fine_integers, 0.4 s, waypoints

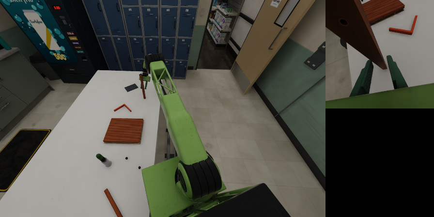R 992 50 143, -60 38 -70, 53 85 0, 36. Base. Head -19 50. Camera 13 169 964, 61 -21 -77, -33 -94 0
99184,4968,14268,-6588,-22724,-2738,3648,0,0,0,-3349,8716

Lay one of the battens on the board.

99177,4970,14476,-6603,-22811,-2738,48,1,10,-1,-3327,8723
